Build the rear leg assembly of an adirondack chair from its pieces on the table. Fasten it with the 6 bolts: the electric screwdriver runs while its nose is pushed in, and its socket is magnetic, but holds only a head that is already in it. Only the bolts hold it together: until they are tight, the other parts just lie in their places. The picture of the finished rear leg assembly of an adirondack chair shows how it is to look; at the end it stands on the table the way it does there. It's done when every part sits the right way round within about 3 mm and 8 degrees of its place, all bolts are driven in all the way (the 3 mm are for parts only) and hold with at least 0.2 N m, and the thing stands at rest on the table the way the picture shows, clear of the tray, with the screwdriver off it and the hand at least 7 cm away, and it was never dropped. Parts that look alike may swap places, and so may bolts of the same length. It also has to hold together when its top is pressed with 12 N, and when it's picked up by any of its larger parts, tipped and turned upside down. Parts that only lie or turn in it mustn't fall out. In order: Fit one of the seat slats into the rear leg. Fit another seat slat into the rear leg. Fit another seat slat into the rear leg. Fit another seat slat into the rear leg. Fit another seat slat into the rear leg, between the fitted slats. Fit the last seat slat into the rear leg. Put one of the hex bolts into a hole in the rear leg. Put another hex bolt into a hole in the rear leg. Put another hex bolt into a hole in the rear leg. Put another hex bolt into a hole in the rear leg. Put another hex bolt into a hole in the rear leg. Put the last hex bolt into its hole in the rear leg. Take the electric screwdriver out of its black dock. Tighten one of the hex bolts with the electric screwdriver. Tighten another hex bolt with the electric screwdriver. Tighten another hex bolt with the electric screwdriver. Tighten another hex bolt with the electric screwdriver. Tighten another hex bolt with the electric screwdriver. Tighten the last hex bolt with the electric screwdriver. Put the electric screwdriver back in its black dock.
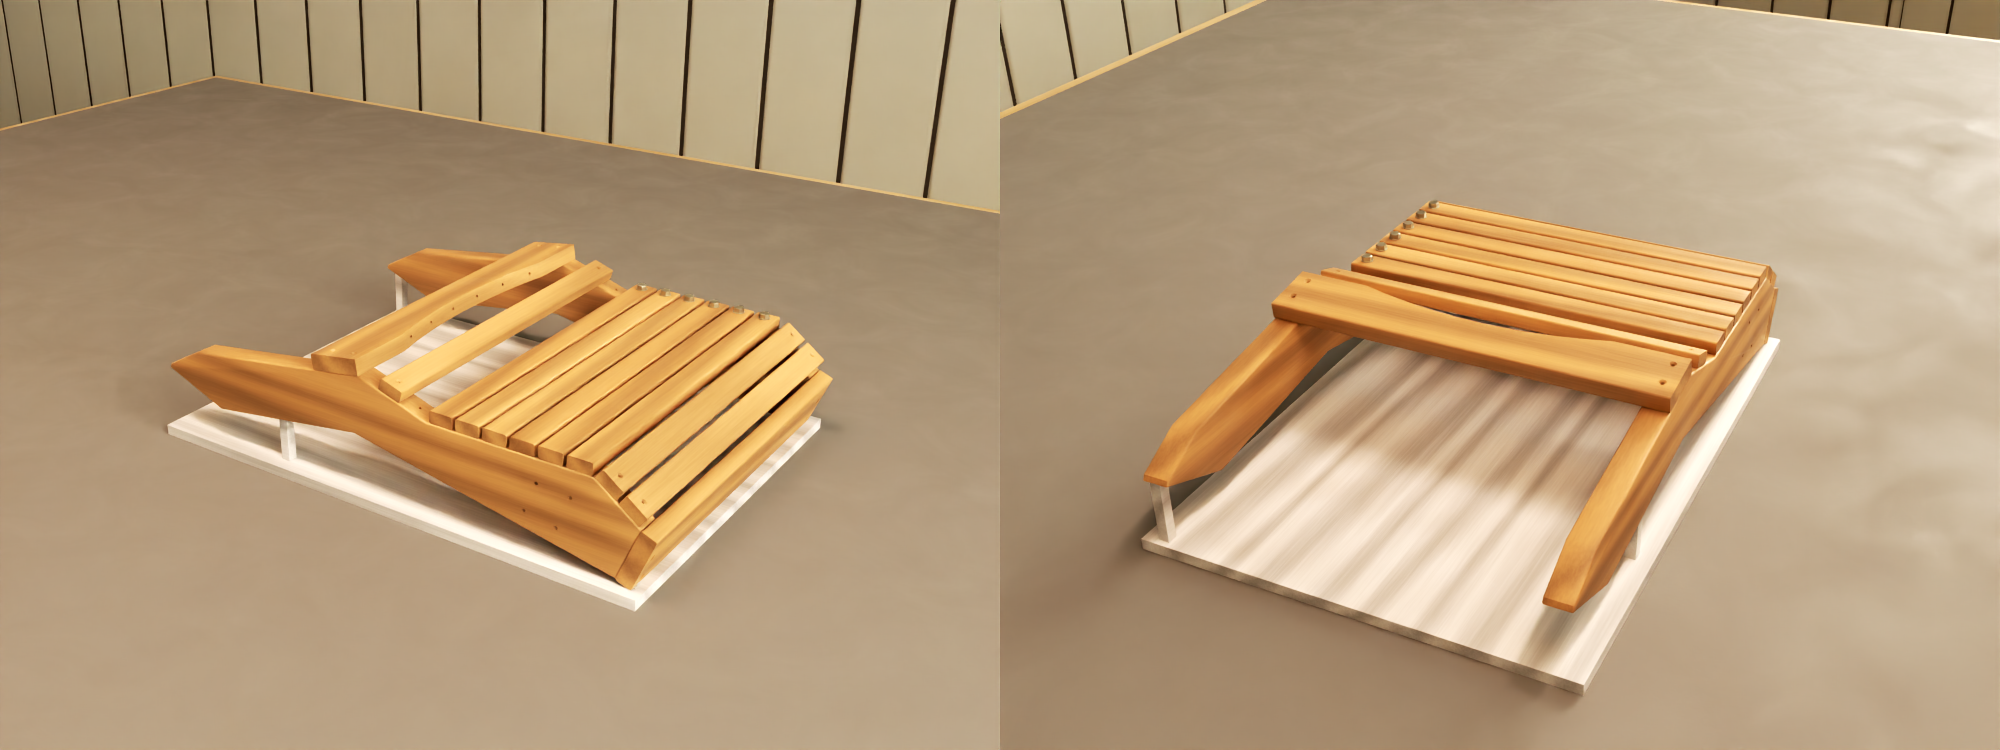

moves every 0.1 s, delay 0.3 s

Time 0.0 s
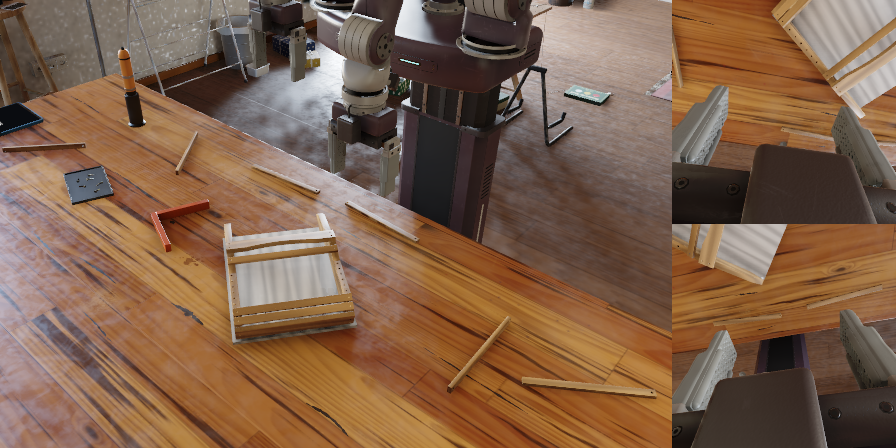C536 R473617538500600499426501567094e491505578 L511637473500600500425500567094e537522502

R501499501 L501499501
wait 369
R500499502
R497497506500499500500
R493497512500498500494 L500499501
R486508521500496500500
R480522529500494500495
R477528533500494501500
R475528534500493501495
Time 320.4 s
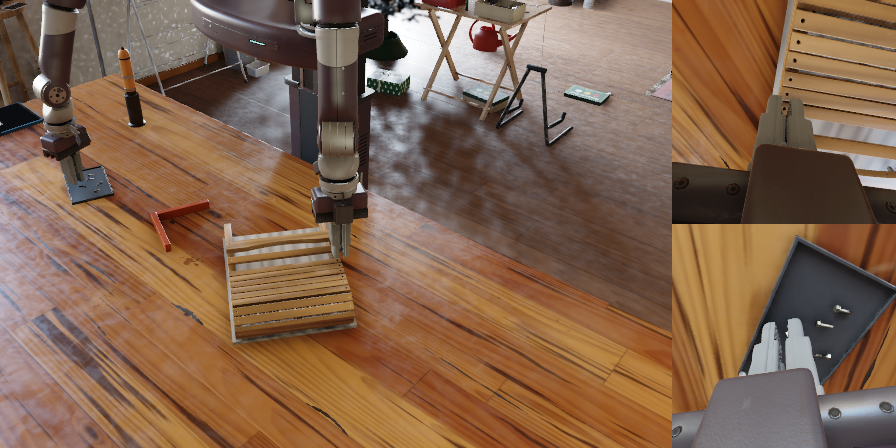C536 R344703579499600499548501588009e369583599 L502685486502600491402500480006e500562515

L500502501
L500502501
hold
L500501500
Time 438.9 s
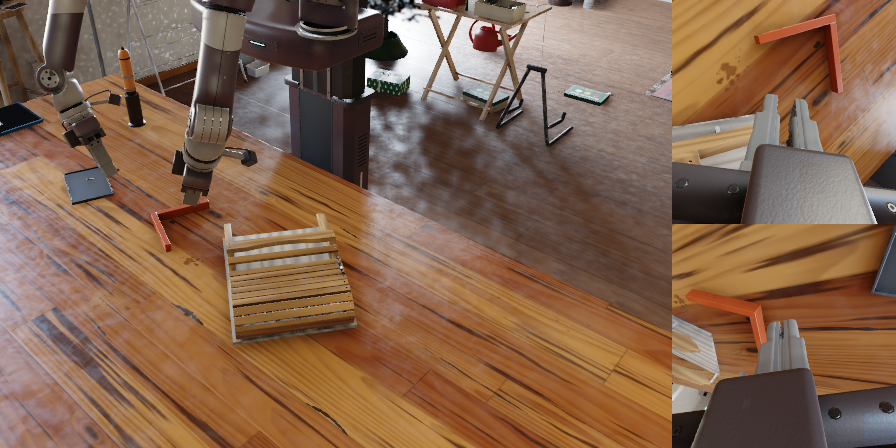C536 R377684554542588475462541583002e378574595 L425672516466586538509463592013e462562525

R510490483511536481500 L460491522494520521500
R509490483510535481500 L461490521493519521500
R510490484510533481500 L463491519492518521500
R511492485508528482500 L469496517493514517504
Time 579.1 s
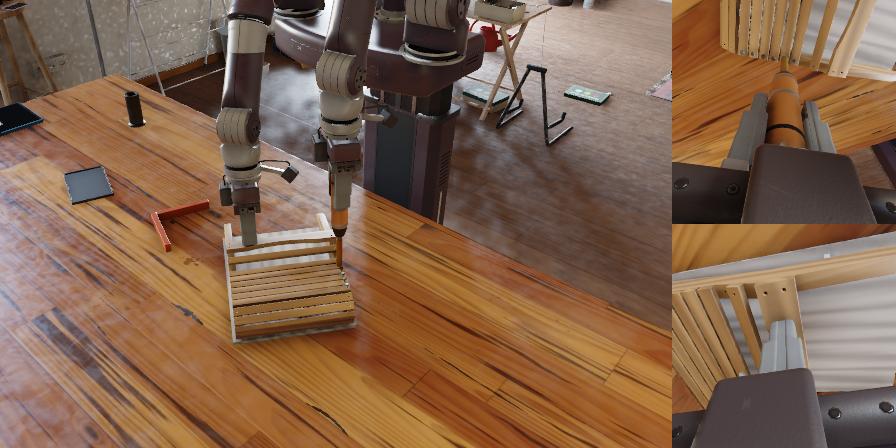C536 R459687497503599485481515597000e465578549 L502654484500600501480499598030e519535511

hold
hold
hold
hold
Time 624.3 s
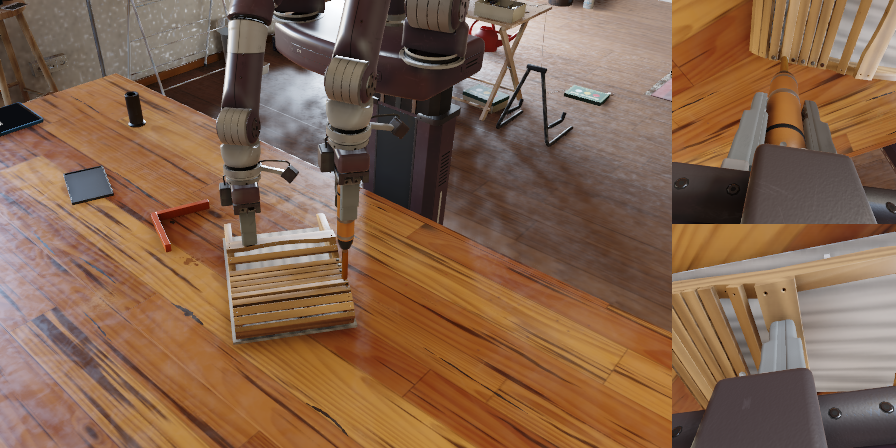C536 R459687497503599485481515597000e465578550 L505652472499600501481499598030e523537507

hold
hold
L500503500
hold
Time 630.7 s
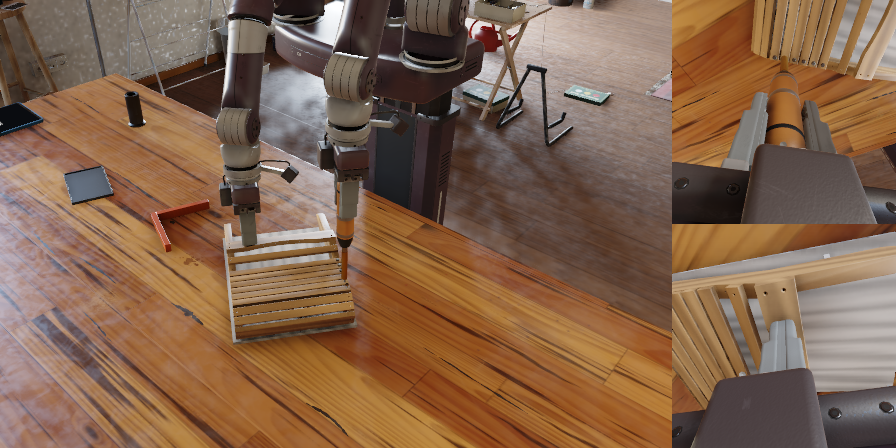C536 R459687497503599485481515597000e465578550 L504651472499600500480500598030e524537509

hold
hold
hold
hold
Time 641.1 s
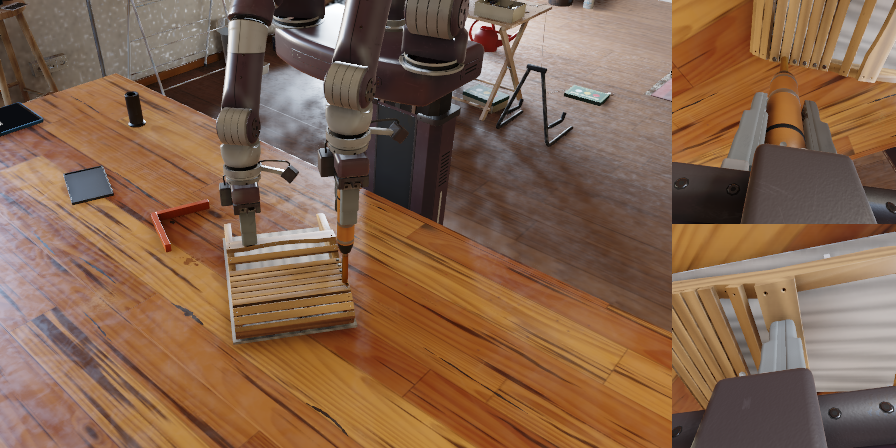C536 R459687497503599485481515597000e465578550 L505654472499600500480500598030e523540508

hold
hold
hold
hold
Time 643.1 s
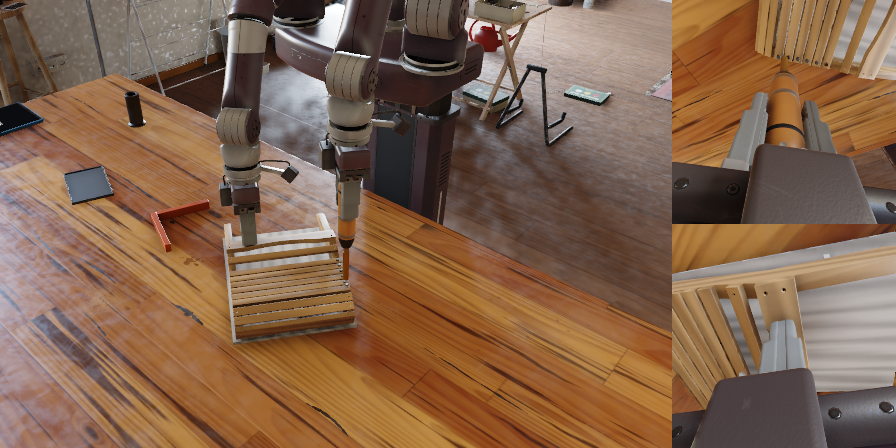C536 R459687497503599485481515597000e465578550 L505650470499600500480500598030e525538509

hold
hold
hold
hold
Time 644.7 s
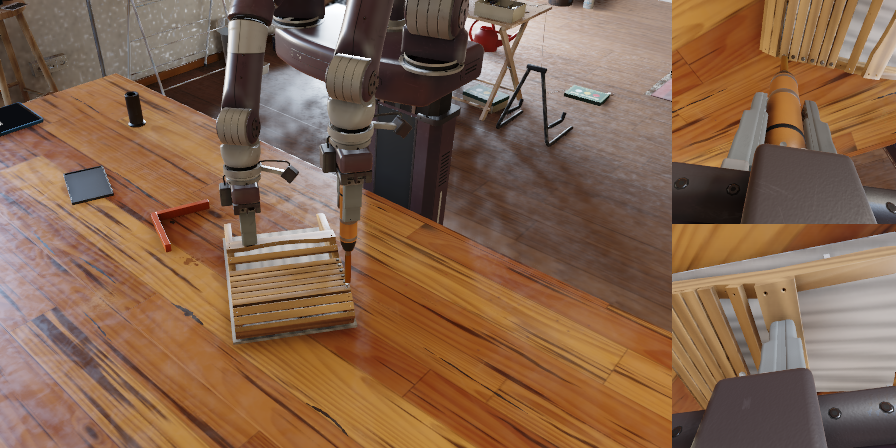C536 R459687497503599485481515597000e465578550 L506650469499600500480500598030e525538508

hold
hold
hold
hold
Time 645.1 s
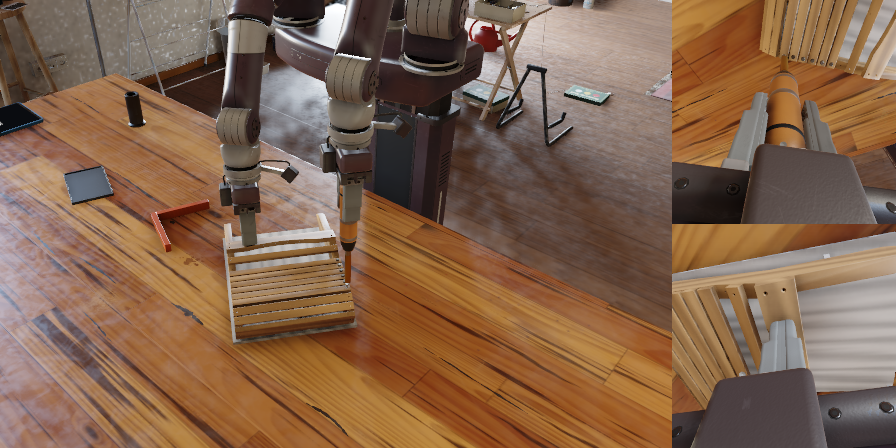C536 R459687497503599485481515597000e465578550 L506650469499600500480500598030e525538508

hold
hold
hold
hold
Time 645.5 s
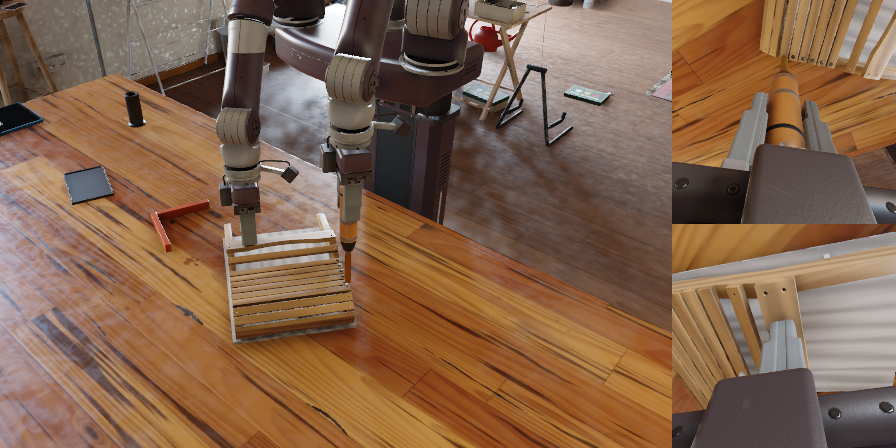C536 R459687497503599485481515597000e465578550 L506650469499600500480500598030e525538508

hold
hold
hold
hold
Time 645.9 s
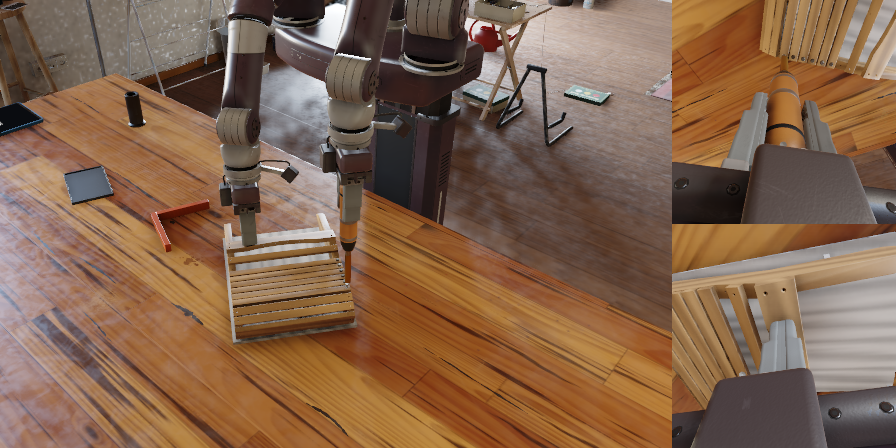C536 R459687497503599485481515597000e465578550 L506650469499600500480500598030e525538508

hold
hold
hold
hold
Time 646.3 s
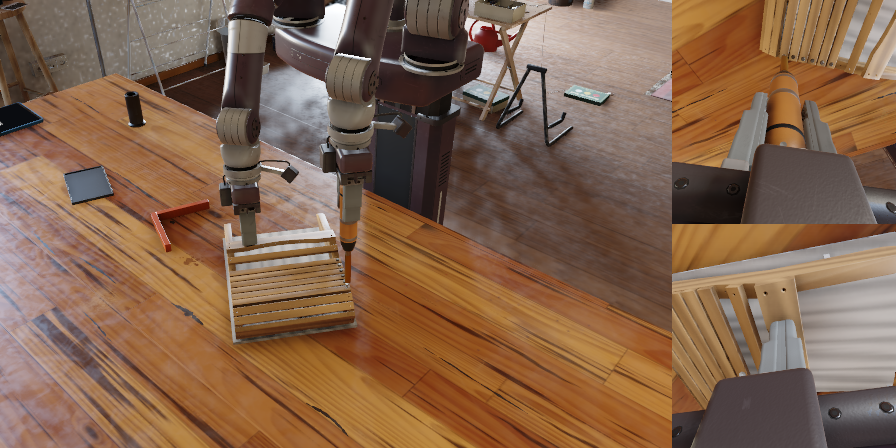C536 R459687497503599485481515597000e465578550 L506650469499600500480500598030e525538508

hold
hold
hold
hold
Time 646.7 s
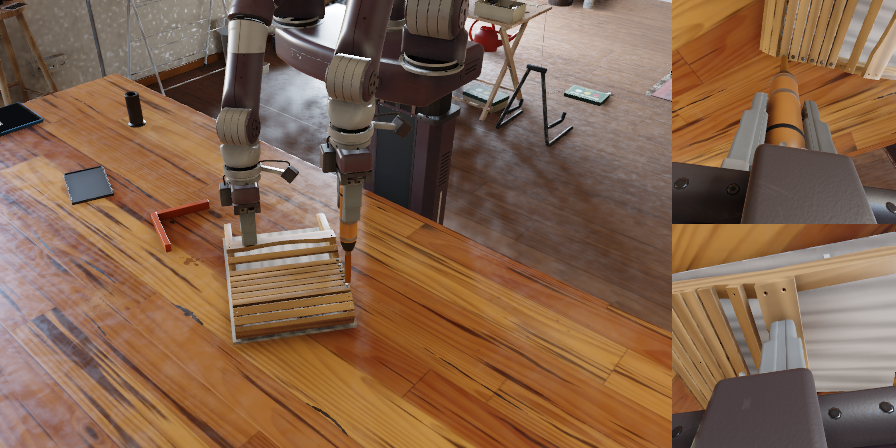C536 R459687497503599485481515597000e465578550 L506650469499600500480500598030e525538508

hold
hold
hold
hold
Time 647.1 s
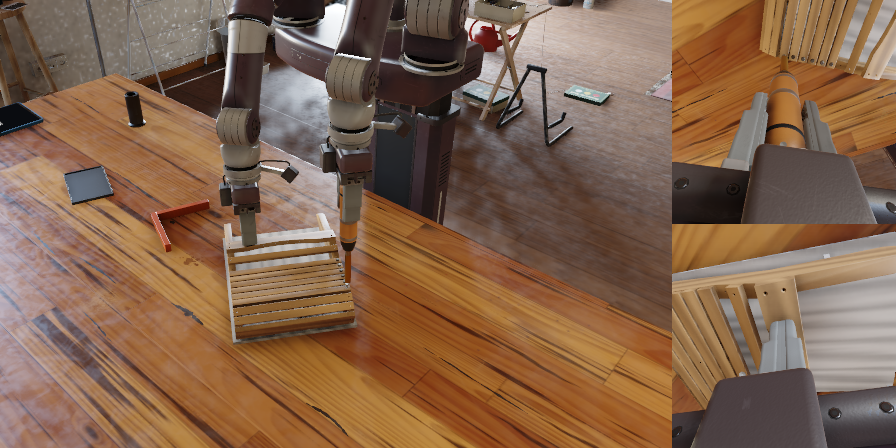C536 R459687497503599485481515597000e465578550 L506650469499600500480500598030e525538508

hold
hold
hold
hold
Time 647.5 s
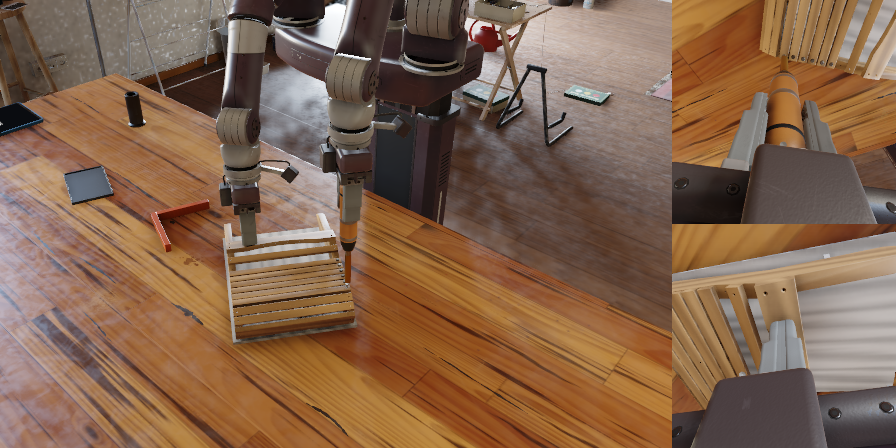C536 R459687497503599485481515597000e465578550 L506650469499600500480500598030e525538508

hold
hold
hold
hold
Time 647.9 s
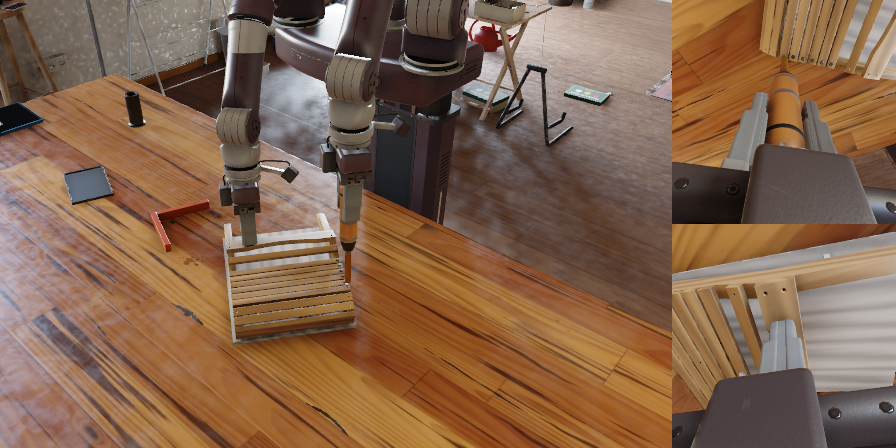C536 R459687497503599485481515597000e465578550 L506650469499600500480500598030e525538508

hold
L499499501
L499500500
L499502500
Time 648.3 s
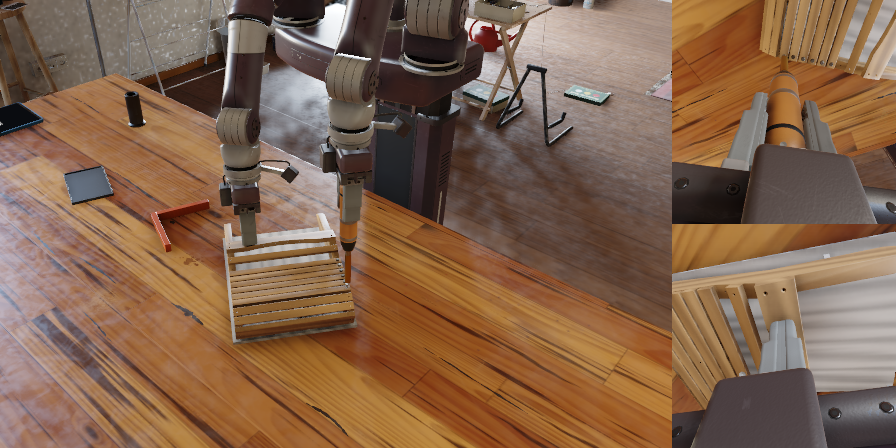C536 R459687497503599485481515597000e465578550 L506650469499600500480500598030e525538508

L499503500
L499503501
L500503501
L500503501
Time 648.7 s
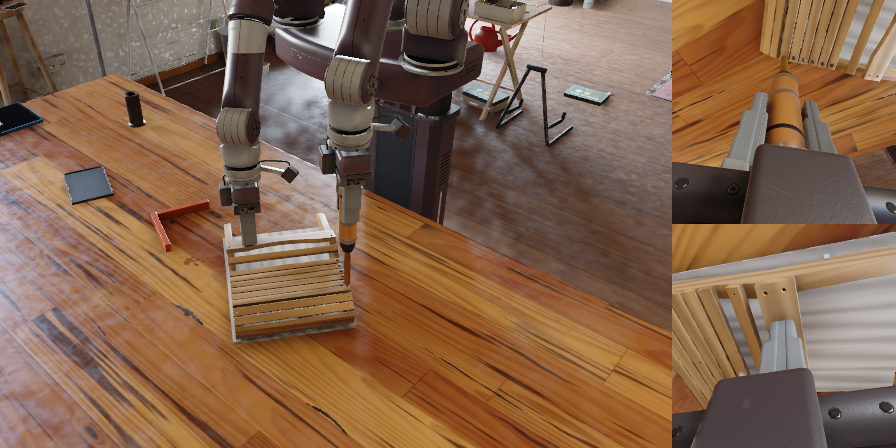C536 R459687497503599485481515597000e465578550 L505651468499600500480500598030e524539508

hold
L500502500
hold
L500502501
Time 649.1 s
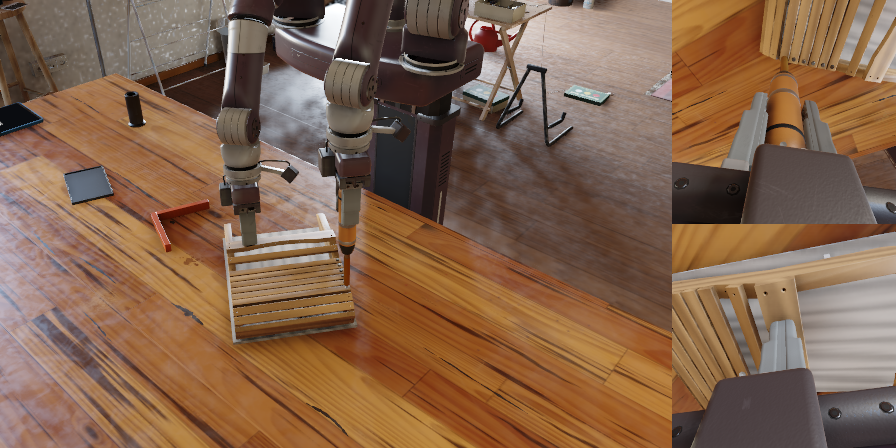C536 R459687497503599485481515597000e465578550 L505652468499600500480500598030e524540507

hold
L500502502
hold
L500502501
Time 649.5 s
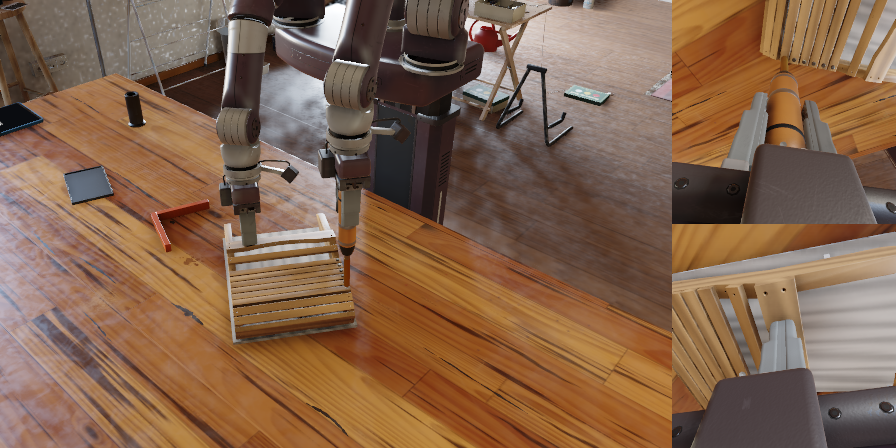C536 R459687497503599485481515597000e465578550 L505652468500600500480500598030e524540507

hold
L500503501
hold
hold
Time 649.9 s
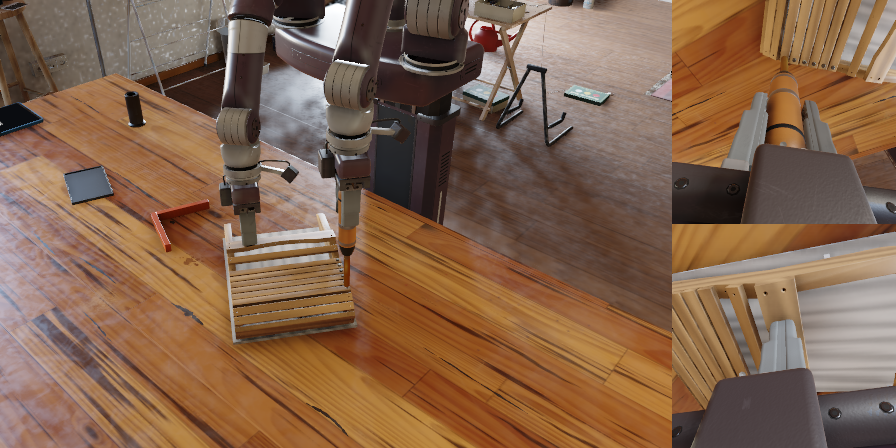C536 R459687497503599485481515597000e465578550 L505652468500600500480500598030e524540507

hold
hold
hold
hold
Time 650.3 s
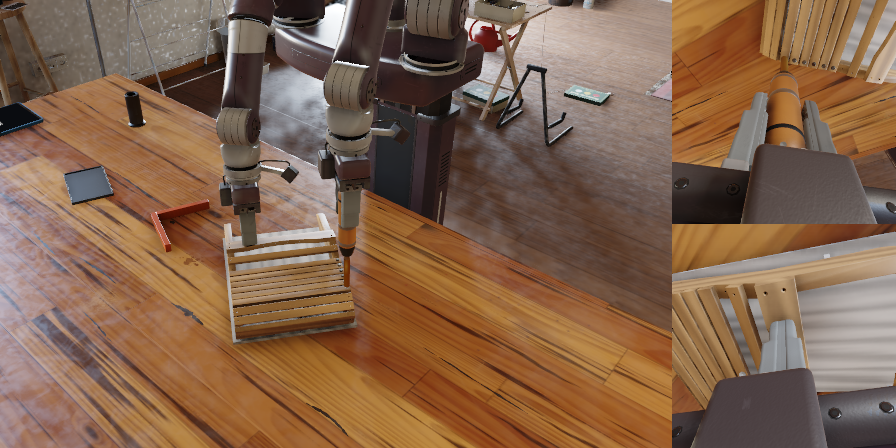C536 R459687497503599485481515597000e465578550 L505653468500600500480500598030e524540507

hold
hold
hold
L500502501
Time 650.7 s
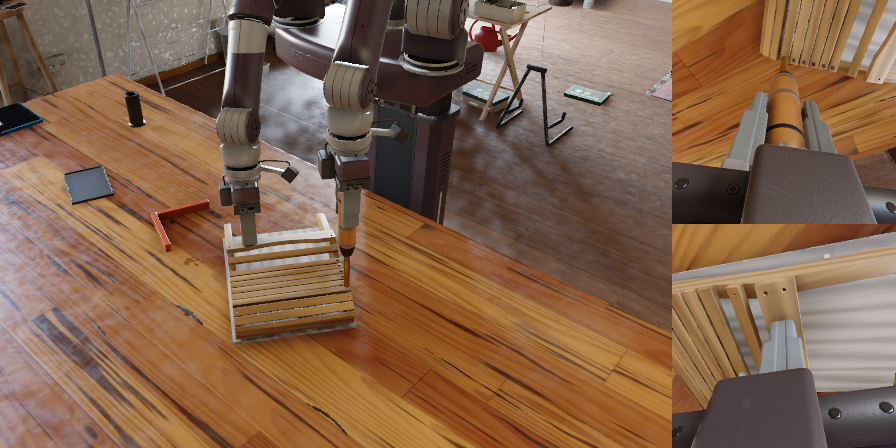C536 R459687497503599485481515597000e465578550 L505653468500600500480500598030e524540507

hold
L500503501
hold
hold
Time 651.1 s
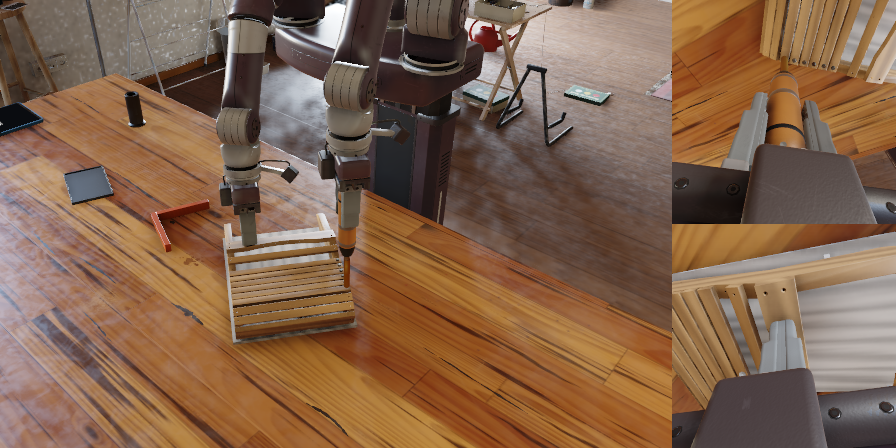C536 R459687497503599485481515597000e465578550 L505653468500600500480500598030e524541507

hold
hold
L500503501
hold
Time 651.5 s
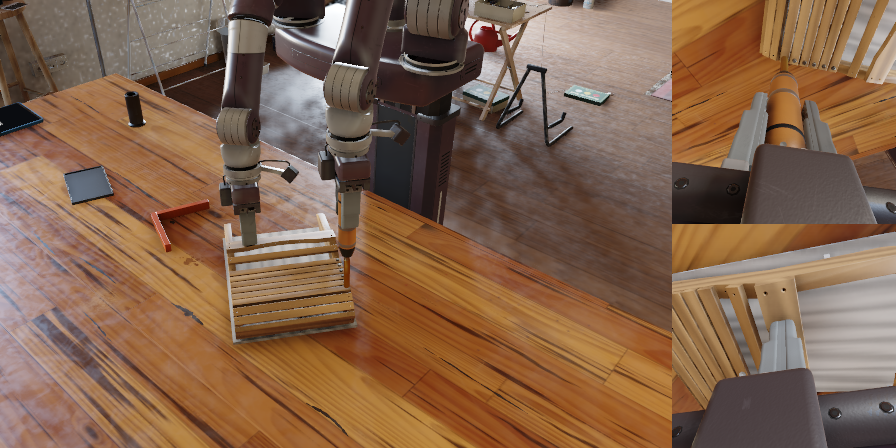C536 R459687497503599485481515597000e465578550 L505653468500600500480500598030e524541507

hold
hold
hold
L500503501
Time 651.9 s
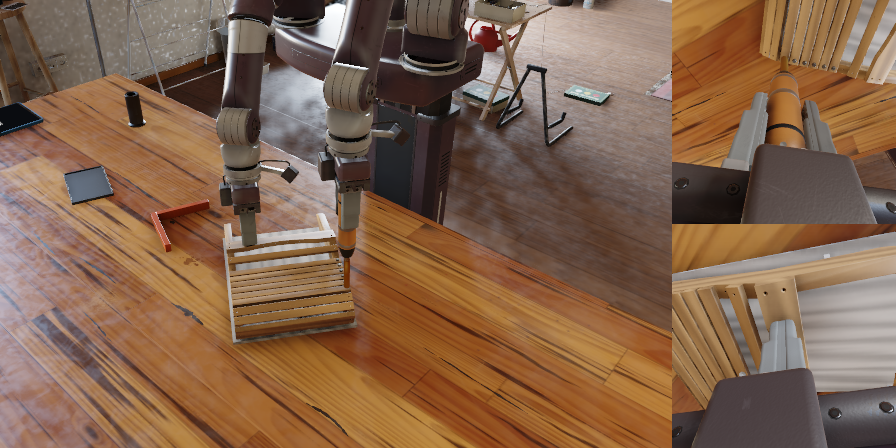C536 R459687497503599485481515597000e465578550 L505653468500600500480500598030e524541506

hold
hold
hold
hold
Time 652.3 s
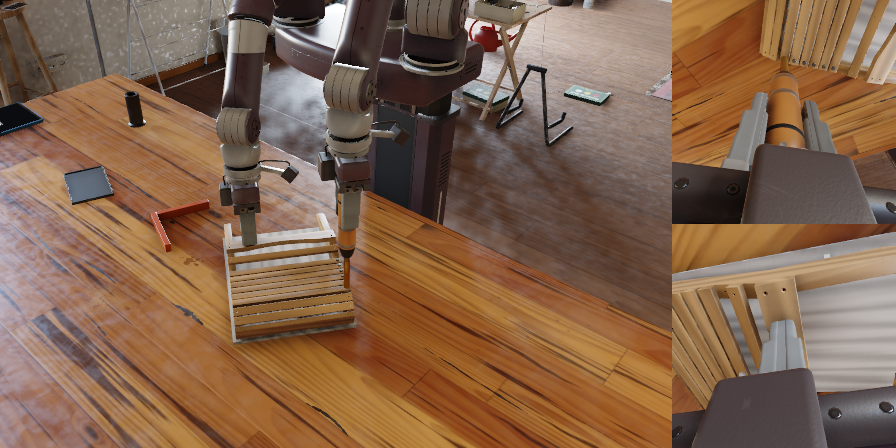C536 R459687497503599485481515597000e465578550 L505653468500600500480499598030e524541506

hold
L500503501
hold
hold
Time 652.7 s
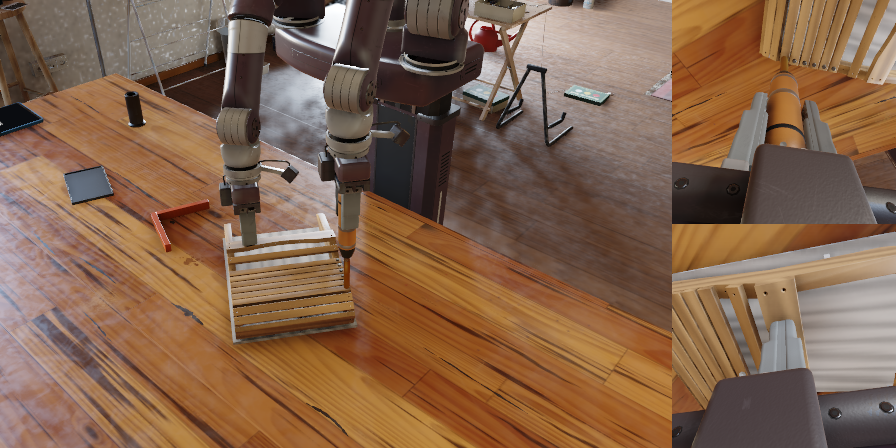C536 R459687497503599485481515597000e465578550 L505653468500600500480499598030e524541506

hold
hold
L500503501
hold
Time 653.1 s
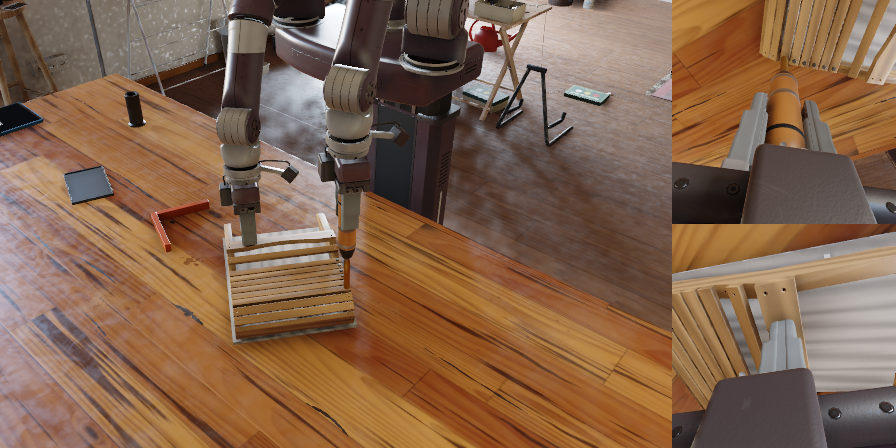C536 R459687497503599485481515597000e465578550 L505654468500600501480499598030e524541506

hold
hold
hold
hold
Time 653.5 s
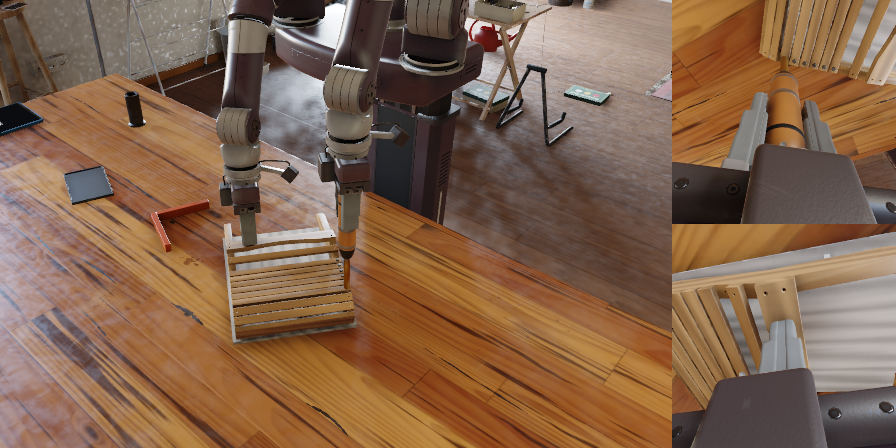C536 R459687497503599485481515597000e465578550 L505654468500600500479499598030e524541506

hold
hold
hold
hold
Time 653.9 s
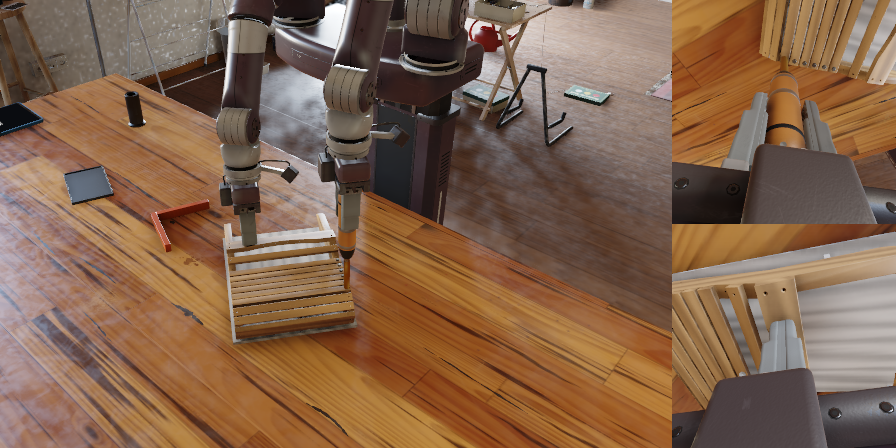C536 R459687497503599485481515597000e465578550 L505654468500600501480499598030e524541506

hold
hold
hold
hold
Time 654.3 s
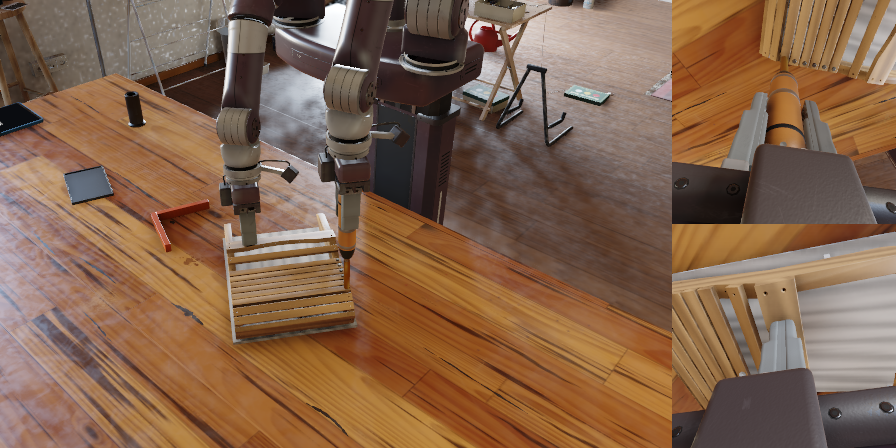C536 R459687497503599485481515597000e465578550 L505654468500600501480499598030e524541506

hold
hold
hold
hold
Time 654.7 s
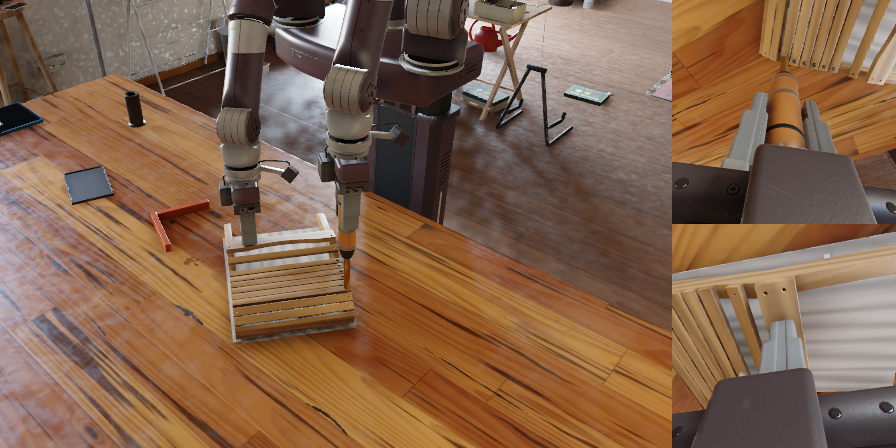C536 R459687497503599485481515597000e465578550 L505654468500600501480499598030e524541506

hold
hold
hold
hold
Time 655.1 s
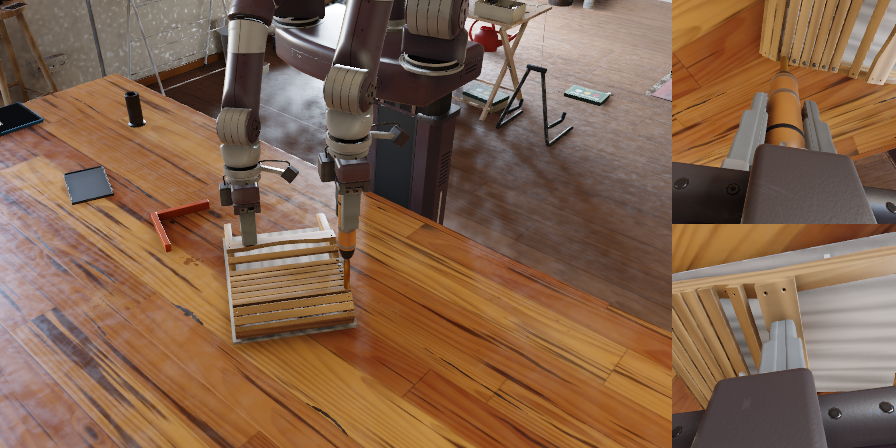C536 R459687497503599485481515597000e465578550 L505654468500600501480499598030e524541506

hold
hold
hold
hold
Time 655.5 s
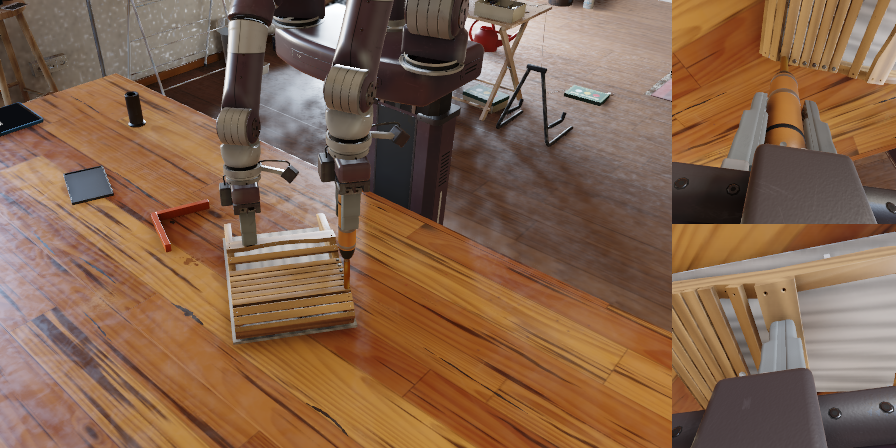C536 R459687497503599485481515597000e465578550 L505654468500600501480499598030e524541506

hold
hold
hold
hold
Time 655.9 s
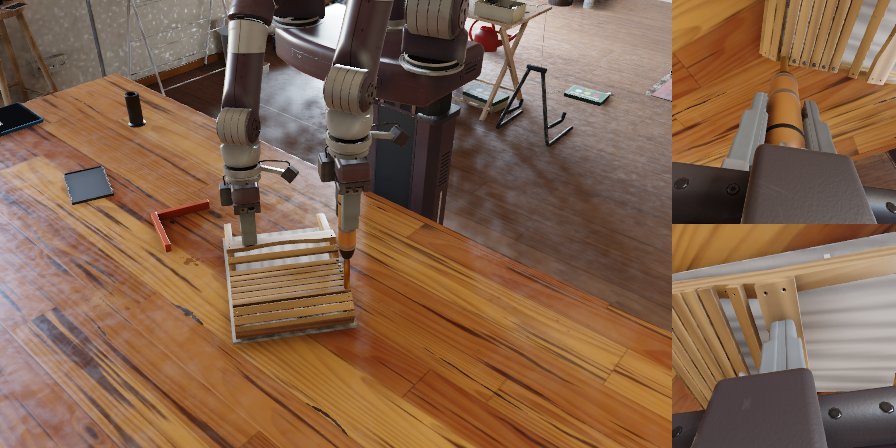C536 R459687497503599485481515597000e465578550 L505654468500600501480499598030e524541506

hold
hold
hold
hold
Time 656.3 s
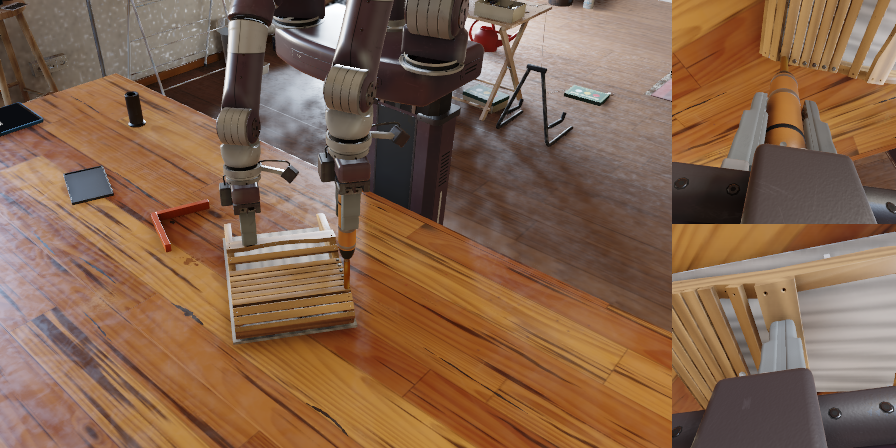C536 R459687497503599485481515597000e465578550 L505654468500600501480499598030e524541506

hold
hold
hold
hold
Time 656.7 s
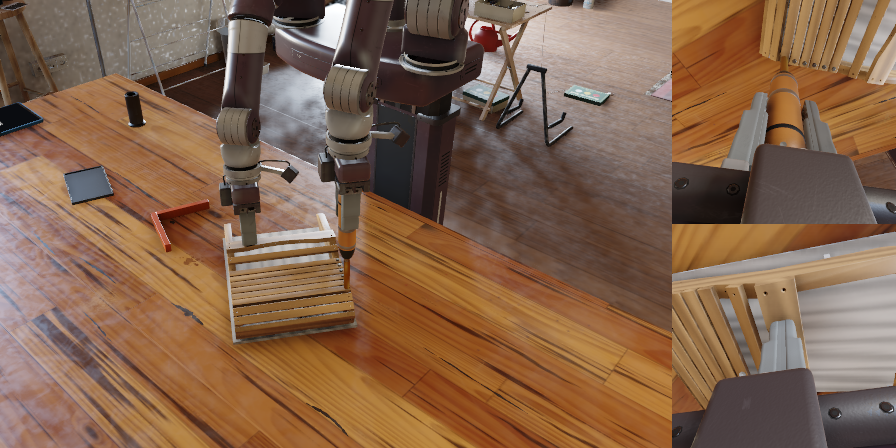C536 R459687497503599485481515597000e465578550 L505654468500600501480499598030e524541506

hold
hold
hold
hold
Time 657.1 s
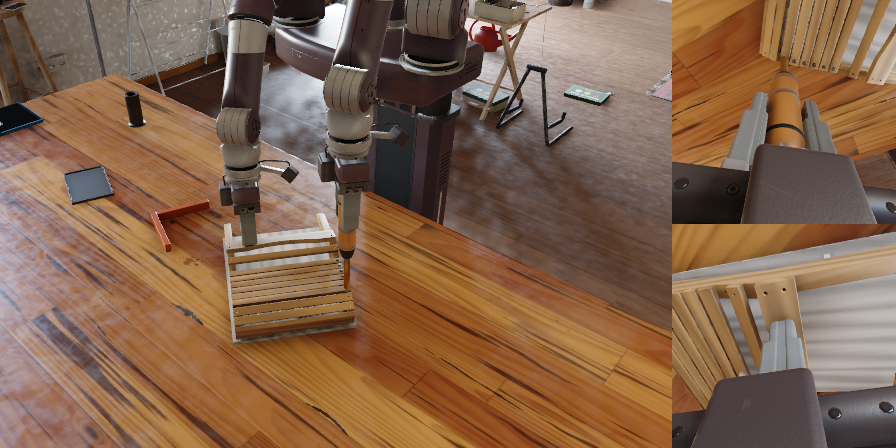C536 R459687497503599485481515597000e465578550 L505654468500600501480499598030e524541506

hold
hold
hold
hold
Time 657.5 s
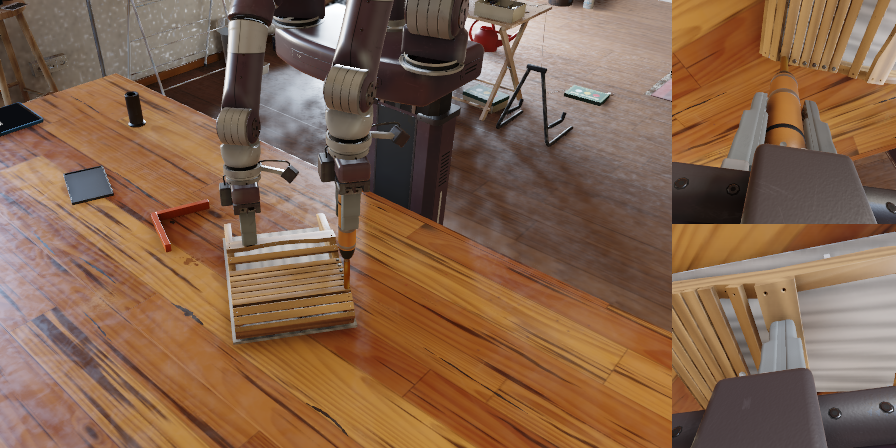C536 R459687497503599485481515597000e465578550 L505654468500600501480499598030e524541506

hold
hold
hold
hold
